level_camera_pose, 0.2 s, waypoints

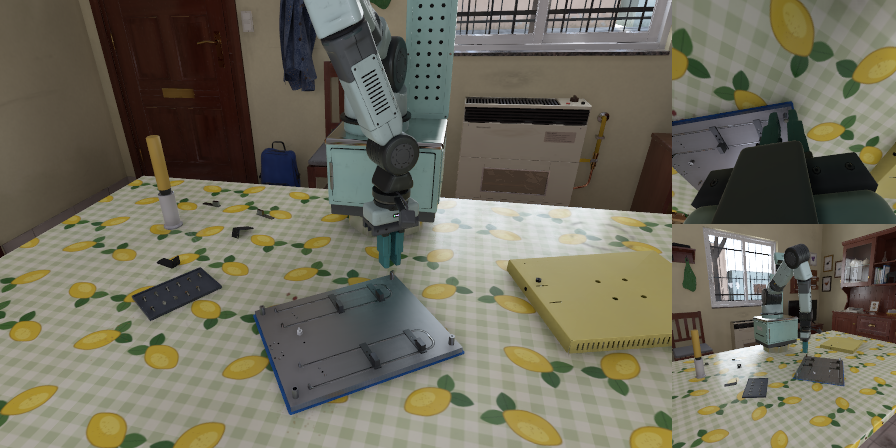R 89 469 739, 0 100 0, 93 0 38, 14. Camera 1282, -2 46 89, 100 4 0
R522617435500600500593500538014

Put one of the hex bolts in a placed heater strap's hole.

R523619435501600501593499537017
